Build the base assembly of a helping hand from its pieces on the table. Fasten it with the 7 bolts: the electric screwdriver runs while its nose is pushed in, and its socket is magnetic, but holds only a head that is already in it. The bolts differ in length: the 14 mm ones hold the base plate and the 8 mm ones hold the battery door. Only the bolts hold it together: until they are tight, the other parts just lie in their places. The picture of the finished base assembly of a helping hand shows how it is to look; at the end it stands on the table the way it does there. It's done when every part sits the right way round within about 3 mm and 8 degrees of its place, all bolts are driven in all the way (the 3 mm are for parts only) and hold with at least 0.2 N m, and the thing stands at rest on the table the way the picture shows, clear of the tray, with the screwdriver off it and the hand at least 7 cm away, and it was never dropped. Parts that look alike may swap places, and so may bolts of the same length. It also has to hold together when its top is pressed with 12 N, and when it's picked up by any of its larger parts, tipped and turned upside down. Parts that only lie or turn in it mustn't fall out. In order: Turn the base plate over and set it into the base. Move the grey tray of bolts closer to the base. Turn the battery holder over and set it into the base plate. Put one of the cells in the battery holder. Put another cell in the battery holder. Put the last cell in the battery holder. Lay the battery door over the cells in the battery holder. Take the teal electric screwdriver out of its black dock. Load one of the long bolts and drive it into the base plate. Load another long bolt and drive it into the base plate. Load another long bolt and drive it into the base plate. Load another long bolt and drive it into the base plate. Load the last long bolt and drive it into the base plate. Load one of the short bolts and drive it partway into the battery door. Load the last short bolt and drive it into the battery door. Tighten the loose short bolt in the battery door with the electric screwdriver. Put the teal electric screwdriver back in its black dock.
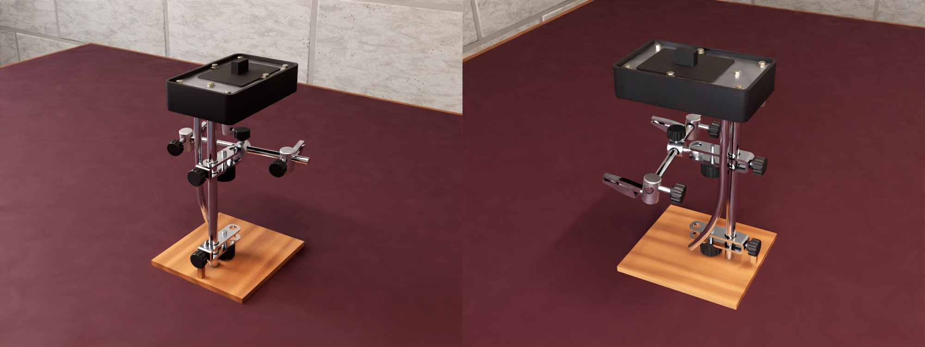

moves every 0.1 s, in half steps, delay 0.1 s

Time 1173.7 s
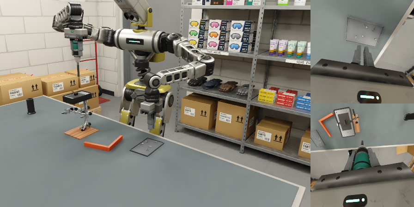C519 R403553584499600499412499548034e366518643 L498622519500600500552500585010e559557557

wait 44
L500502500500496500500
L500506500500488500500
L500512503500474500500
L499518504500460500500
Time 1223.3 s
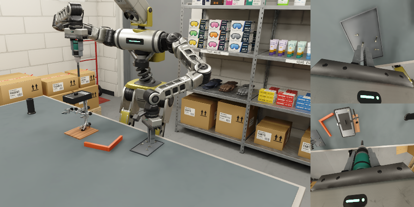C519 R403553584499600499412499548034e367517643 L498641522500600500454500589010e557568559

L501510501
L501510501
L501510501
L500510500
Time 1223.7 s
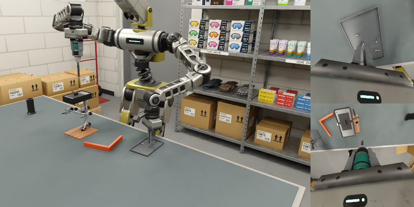C519 R403553584499600499412499548034e367517643 L498643522500600500454500589010e557568559

L500510500
L500508500
L500508500
L500510500
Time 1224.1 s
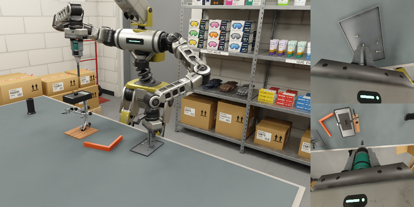C519 R403553584499600499412499548034e367517643 L498645522500600500454500589010e556569560

L500510500
L500508500
L500500500
hold
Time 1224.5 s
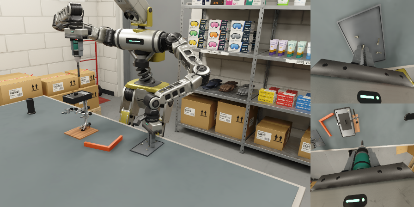C519 R403553584499600499412499548034e367517643 L498646522500600500454500589010e556570560

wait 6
L500500500500500500490
hold
hold
hold
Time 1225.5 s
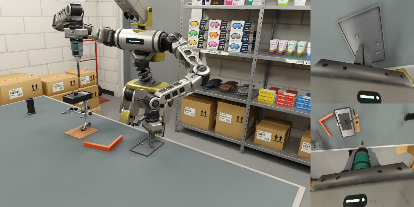C519 R403553584499600499412499548034e367517643 L498646522500600500454500589002e556570560

hold
hold
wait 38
R503500500 L500498500
R511502497 L500494500
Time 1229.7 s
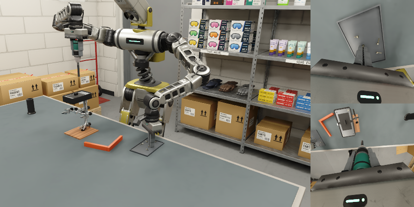C519 R403553584499600499412499548034e367517643 L498646522500600500454500589002e556570560

R524506492 L497488503502502504500
R544510486 L489482512503508511500
R560516480 L478474523508514521500
R574522474 L467468537512522534500
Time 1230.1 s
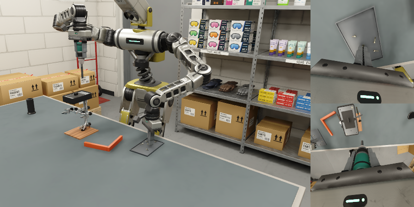C519 R410555581499600499412499548034e368517640 L497643524495600502458496591002e557569560

R583526471 L456464549514528546500
R587526470 L447460558511532555500
R586524469e551496444 L443458562510534559500
R584526470 L443458562508534563500
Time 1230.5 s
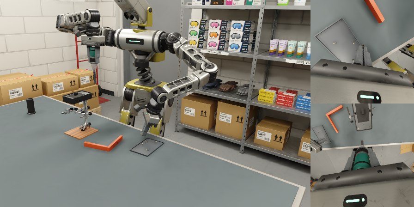C519 R428561575499600500412499548034e377517628 L487635534463592514482478596002e565567564

R584526470 L442458561504534565500
R586526471 L445456561500530566500
R586526471 L446454559499526568500
R583526474 L447452560497524569500
